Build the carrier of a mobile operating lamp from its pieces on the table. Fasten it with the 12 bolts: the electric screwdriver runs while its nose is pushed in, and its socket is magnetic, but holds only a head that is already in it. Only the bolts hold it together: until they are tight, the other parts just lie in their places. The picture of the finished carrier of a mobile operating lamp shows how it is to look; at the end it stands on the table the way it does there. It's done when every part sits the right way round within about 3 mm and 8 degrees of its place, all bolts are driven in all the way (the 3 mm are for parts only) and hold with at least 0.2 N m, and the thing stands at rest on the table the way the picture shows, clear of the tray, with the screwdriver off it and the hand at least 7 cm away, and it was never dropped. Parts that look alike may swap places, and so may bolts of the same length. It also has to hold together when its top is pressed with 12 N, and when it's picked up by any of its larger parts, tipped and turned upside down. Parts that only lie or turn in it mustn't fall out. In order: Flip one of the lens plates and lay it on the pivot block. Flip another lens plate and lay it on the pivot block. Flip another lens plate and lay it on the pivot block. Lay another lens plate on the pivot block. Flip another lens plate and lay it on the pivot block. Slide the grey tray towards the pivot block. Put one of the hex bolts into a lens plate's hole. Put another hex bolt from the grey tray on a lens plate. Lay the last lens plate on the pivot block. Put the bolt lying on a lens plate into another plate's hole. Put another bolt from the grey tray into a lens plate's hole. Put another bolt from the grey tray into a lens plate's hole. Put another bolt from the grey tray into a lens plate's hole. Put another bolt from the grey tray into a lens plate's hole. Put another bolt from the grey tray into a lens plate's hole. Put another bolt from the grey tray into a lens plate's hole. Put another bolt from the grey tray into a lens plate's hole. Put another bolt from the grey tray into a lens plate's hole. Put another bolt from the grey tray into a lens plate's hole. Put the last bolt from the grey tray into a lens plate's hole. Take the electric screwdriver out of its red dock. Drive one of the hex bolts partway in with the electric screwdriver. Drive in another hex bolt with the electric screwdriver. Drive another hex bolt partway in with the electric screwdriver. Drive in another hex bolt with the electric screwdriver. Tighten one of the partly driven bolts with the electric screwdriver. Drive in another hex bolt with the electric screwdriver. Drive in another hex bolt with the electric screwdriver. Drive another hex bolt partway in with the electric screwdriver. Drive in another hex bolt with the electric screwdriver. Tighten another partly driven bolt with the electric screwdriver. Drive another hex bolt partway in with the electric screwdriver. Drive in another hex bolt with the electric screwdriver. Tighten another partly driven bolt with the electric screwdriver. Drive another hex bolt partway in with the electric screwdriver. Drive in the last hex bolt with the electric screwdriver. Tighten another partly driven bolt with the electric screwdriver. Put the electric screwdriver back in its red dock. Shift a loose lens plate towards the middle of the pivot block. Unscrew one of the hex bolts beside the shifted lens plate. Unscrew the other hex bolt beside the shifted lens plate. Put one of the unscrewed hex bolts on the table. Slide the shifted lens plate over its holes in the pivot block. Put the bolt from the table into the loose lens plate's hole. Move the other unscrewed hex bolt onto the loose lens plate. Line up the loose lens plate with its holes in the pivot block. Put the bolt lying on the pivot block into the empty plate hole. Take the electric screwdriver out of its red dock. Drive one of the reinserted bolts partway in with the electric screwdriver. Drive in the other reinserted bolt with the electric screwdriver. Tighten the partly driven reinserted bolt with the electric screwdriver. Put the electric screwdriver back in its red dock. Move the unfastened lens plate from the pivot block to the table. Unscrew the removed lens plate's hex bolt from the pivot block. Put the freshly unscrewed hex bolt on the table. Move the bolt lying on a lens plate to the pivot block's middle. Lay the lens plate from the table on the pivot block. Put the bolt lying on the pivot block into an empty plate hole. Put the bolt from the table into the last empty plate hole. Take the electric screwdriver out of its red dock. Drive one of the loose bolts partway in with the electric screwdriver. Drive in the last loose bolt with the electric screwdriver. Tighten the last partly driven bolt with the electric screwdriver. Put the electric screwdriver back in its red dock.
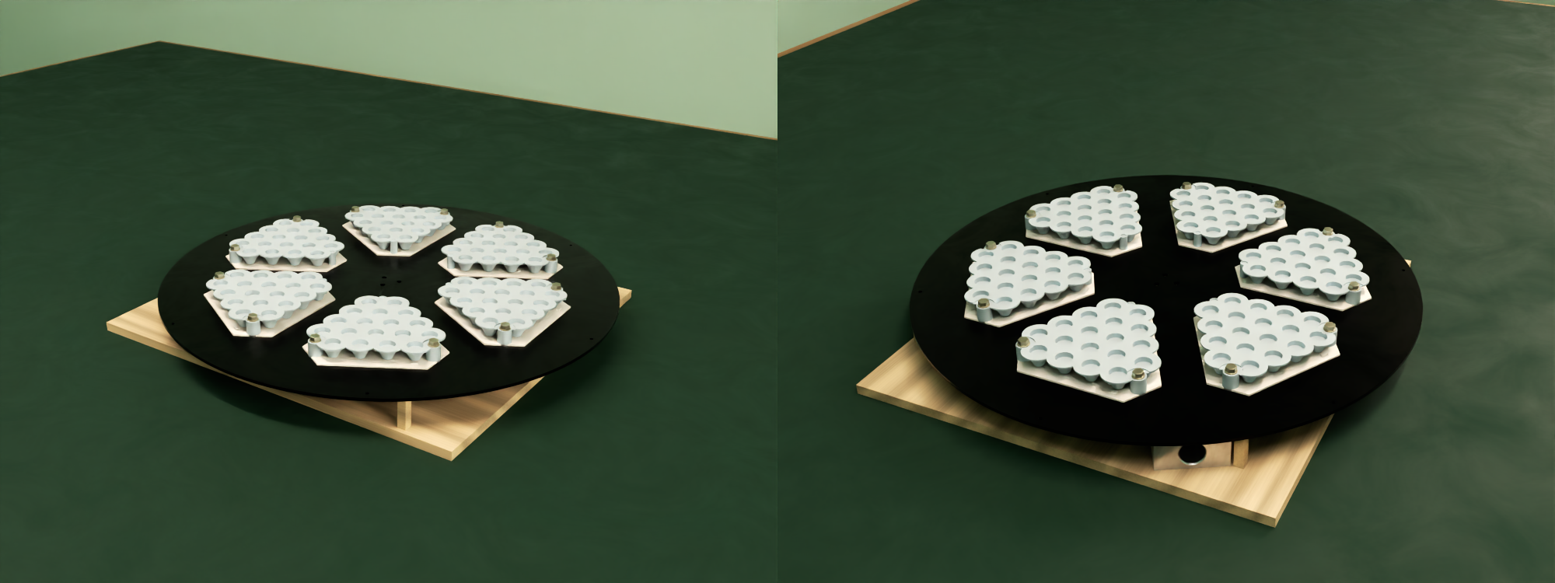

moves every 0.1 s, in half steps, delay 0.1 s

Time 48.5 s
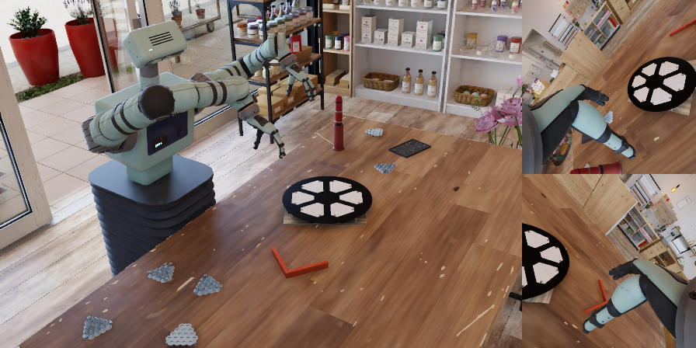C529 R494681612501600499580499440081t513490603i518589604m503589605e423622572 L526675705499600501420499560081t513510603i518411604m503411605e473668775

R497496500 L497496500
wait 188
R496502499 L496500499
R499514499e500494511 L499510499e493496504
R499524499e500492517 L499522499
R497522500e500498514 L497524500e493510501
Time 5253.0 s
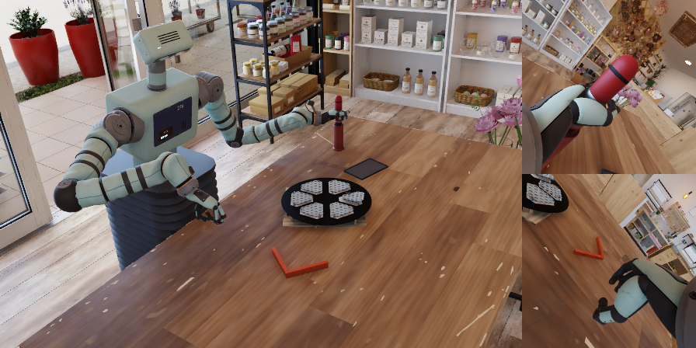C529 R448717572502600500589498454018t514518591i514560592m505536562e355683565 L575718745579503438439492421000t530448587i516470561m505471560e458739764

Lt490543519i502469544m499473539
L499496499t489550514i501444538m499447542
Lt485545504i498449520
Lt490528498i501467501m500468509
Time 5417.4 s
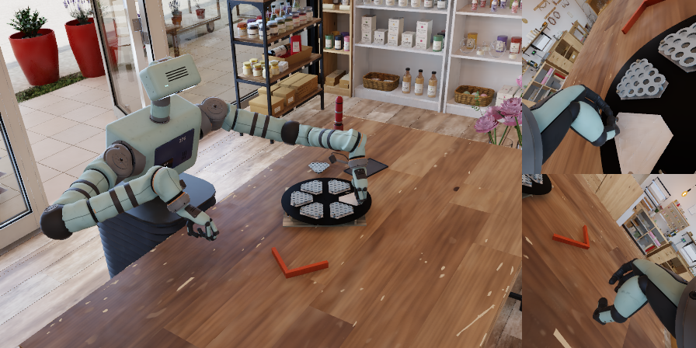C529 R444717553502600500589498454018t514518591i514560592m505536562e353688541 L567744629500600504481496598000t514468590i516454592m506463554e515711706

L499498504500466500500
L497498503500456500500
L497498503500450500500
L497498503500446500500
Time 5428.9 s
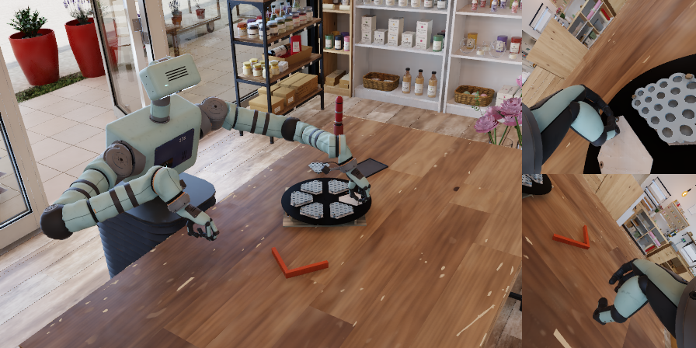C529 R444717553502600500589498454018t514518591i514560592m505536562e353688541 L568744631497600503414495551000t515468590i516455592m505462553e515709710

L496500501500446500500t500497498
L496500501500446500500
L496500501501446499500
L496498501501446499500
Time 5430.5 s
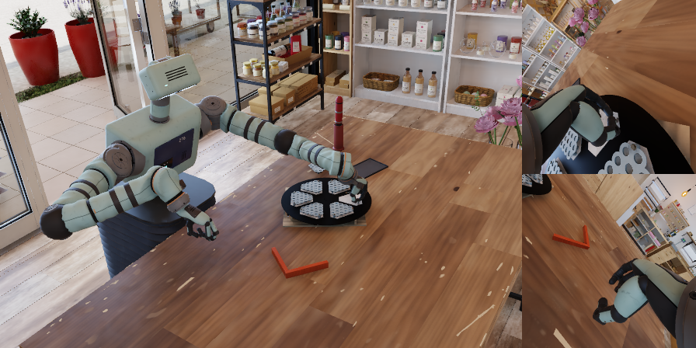C529 R444717553502600500589498454018t514518591i514560592m505536562e353688541 L566744633497600498432496427000t515469590i516455592m505462553e509707677

hold
hold
hold
hold
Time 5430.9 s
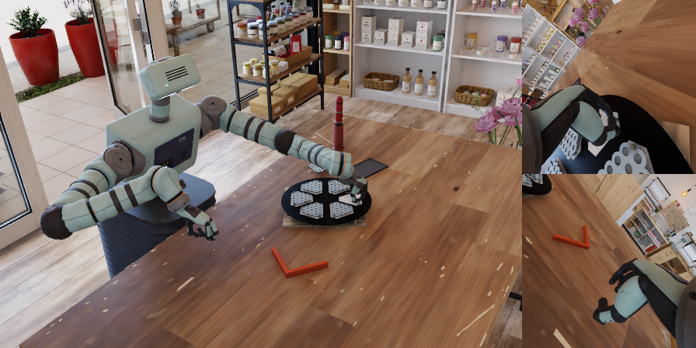C529 R444717553502600500589498454018t514518591i514560592m505536562e353688541 L566744633497600498432496427000t515469591i516455592m505462553e509707677

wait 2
Lt500498499i500502499
Lt500501500i500499500
hold
Lt500503500i500498500
Lt500503500i500497500
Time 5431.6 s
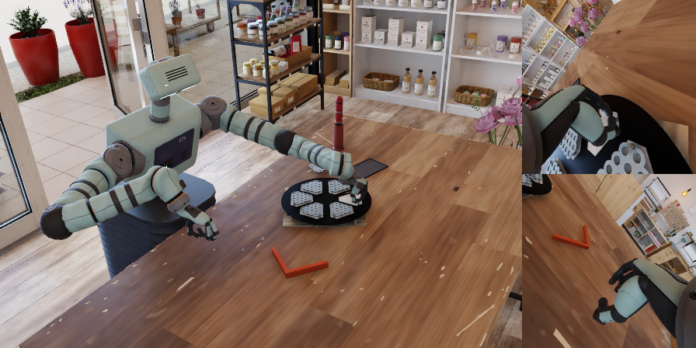C529 R444717553502600500589498454018t514518591i514560592m505536562e353688541 L566744632496600498432496427000t515470591i516454592m505462553e509707677

Lt500505500i499495500
Lt500505500i499491500m500501504
Lt500503500i499494500m500500505
Lm500500505
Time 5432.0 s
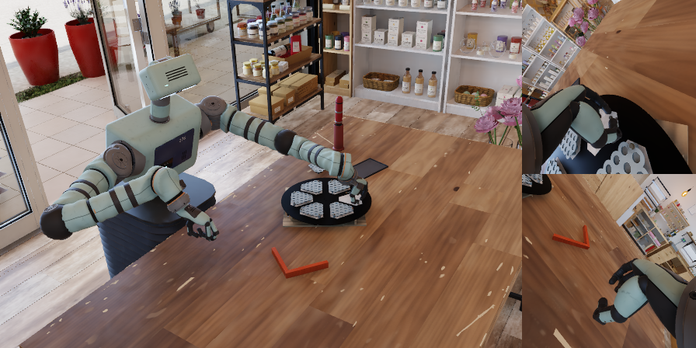C529 R444717553502600500589498454018t514518591i514560592m505536562e353688541 L566744632496600498432496427008t515475590i515446592m505463556e509707677

Lm500500505
Li500501500m500501504
hold
hold
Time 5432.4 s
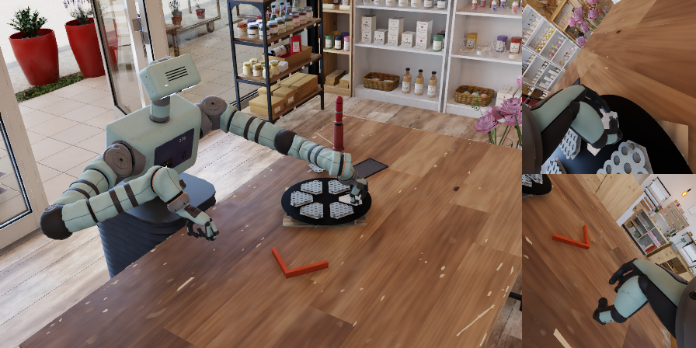C529 R444717553502600500589498454018t514518591i514560592m505536562e353688541 L566744632497600498432496427007t515475590i515446592m505464562e509707677

Lm500500501
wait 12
L496496504500508500500
L496496504500524500500e511502526
L499496504500544500500
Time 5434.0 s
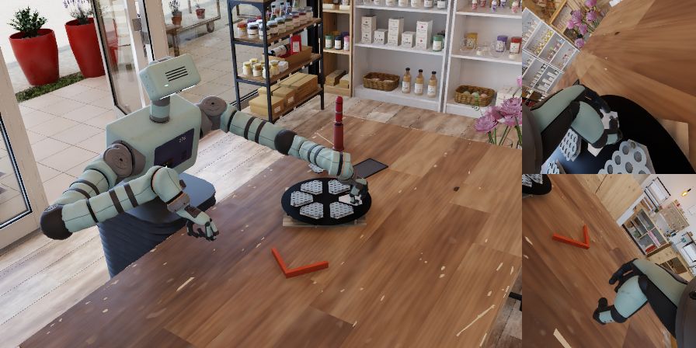C529 R444717553502600500589498454018t514518591i514560592m505536562e353688541 L566744632497600499426496433007t515475590i515446592m505464562e510707680

L499496504499564501500
L497496503499576501500
L499496504500580500500
L500496503499582501500
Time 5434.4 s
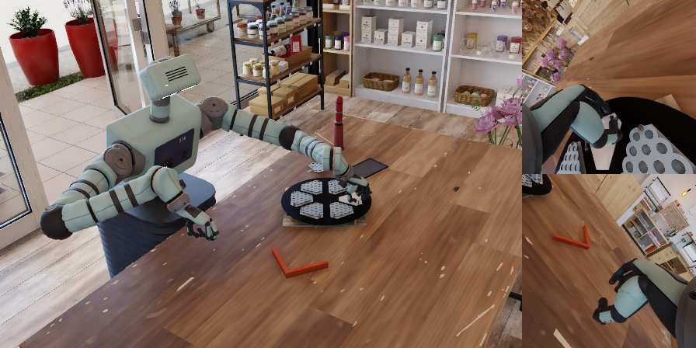C529 R444717553502600500589498454018t514518591i514560592m505536562e353688541 L567744632496600501402496481007t515475590i515446592m505464562e514710696

L500496503499582501500
L500496503497580500500
L499498501499582501500
L500498500499582501500
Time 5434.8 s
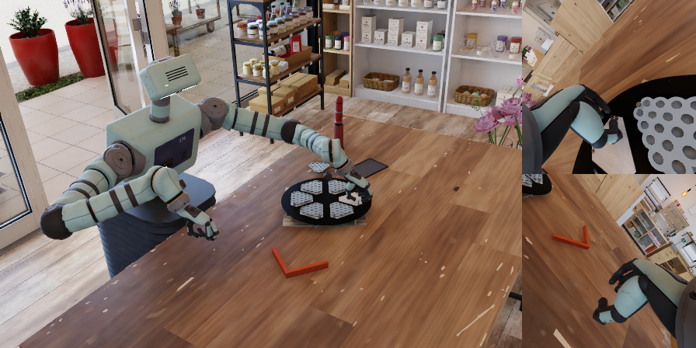C529 R444717553502600500589498454018t514518591i514560592m505536562e353688541 L567744631497600504410495543007t515475590i515446592m505464562e515710708

L501496501497580500500
L503494503499580501500
L500496500499582501500
L500496500497572500500
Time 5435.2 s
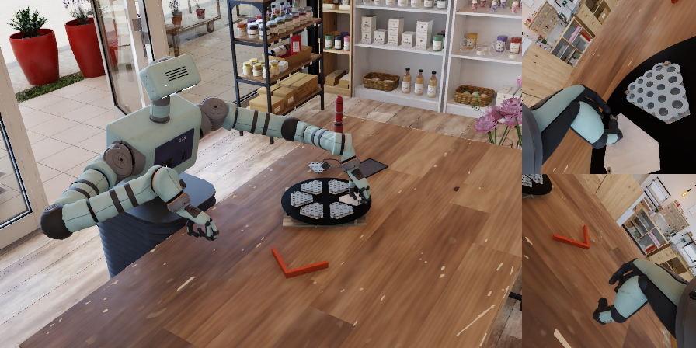C529 R444717553502600500589498454018t514518591i514560592m505536562e353688541 L568744630499600505452495588007t515475590i515446592m505464562e515710710

L499496501497556500500
L499496501500538500500
hold
hold
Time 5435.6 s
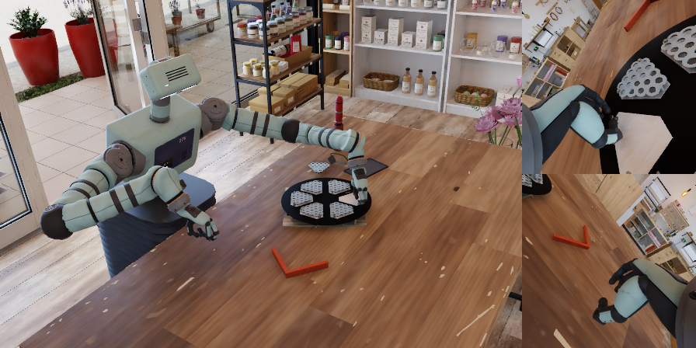C529 R444717553502600500589498454018t514518591i514560592m505536562e353688541 L568744630500600505480495598007t515475590i515446592m505464562e515709706

L497496503500500500500
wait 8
Lt500497500i501503500
Lt500496500i501505500
Lt500496500
L497496503i500505500
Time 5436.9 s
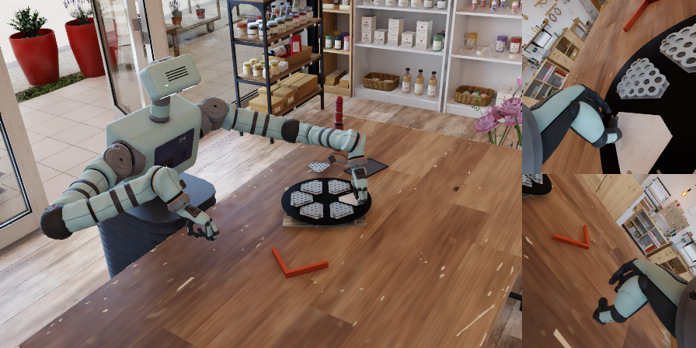C529 R444717553502600500589498454018t514518591i514560592m505536562e353688541 L568744630500600505480495598003t515472590i515450592m505464562e515709706

Li500505500
Lt500498500i501505500
L499496501t500497500i500500499
Lt500496500i500500499
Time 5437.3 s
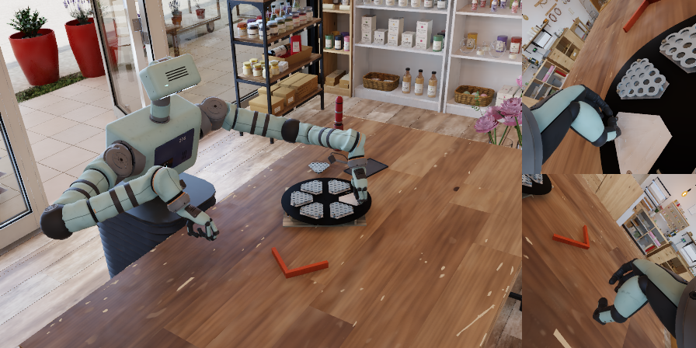C529 R444717553502600500589498454018t514518591i514560592m505536562e353688541 L567744630500600505480495598000t515470591i516453593m505464562e515709706

Lt500496500
Lt500496500
Lt500501500
Lt500499499i500503499m500500499
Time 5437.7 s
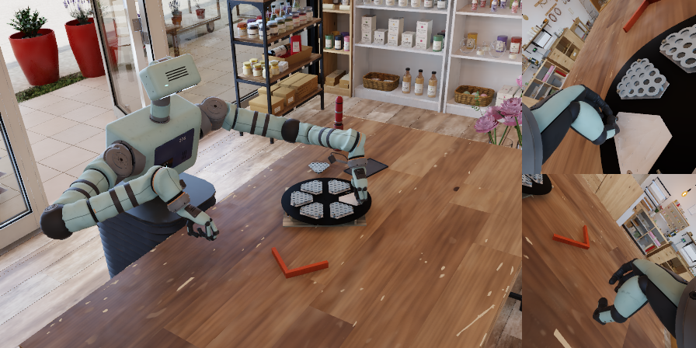C529 R444717553502600500589498454018t514518591i514560592m505536562e353688541 L567744630500600505480495598000t515467591i515452592m505464562e515709706

Lt500498498i501505498m500500497
Li501504498
Lt501496498m500500497
L497498503m500500497
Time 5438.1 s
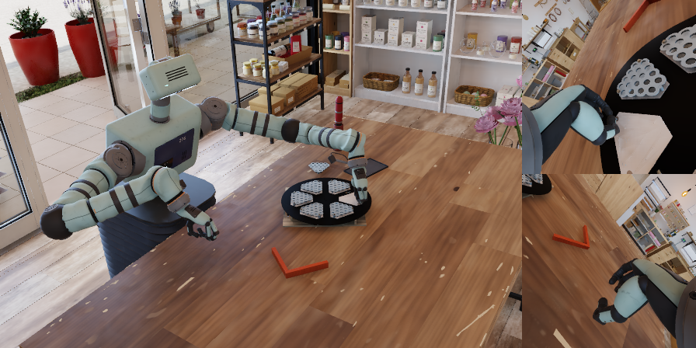C529 R444717553502600500589498454018t514518591i514560592m505536562e353688541 L568744630500600505480495598000t515467591i516453592m505464560e515709706

hold
Lm500500497
L497498503500498500500
L497498503500488500500m500500498
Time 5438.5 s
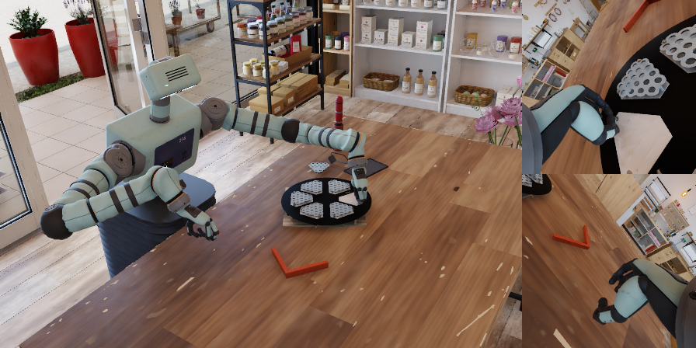C529 R444717553502600500589498454018t514518591i514560592m505536562e353688541 L567744630500600505479495598000t515467590i516453592m505464556e515709707

L497498503500476500500m500499498
L499498501500462500500
L499498501500452500500
L499500504499450499500
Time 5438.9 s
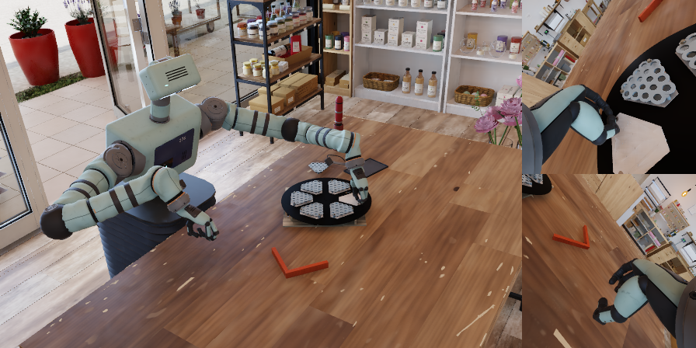C529 R444717553502600500589498454018t514518591i514560592m505536562e353688541 L568744630499600505454495588000t515467590i516453592m505463554e515709710

L497500503499450499500
L497500503500448500500
L497500503500448500500
L497500503500450500500
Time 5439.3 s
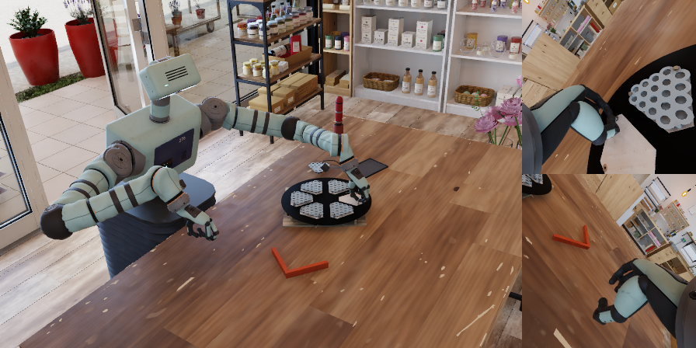C529 R444717553502600500589498454018t514518591i514560592m505536562e353688541 L568744631498600504423496564000t515467590i516453592m505463554e515709711

L499498501500450500500
L499498501500448500500
L497498500500448500500
L496498501500448500500
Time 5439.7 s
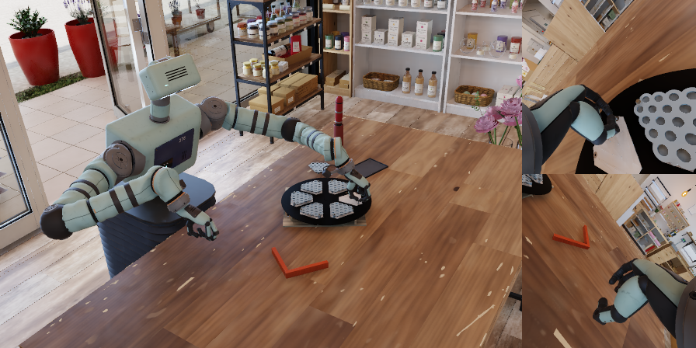C529 R444717553502600500589498454018t514518591i514560592m505536562e353688541 L568744632496600502404496529000t515467590i516453592m505463554e515709707

L496498501500450500500
L497498500501450501500
L497498500501448501500
L497498500501448499500e495494452
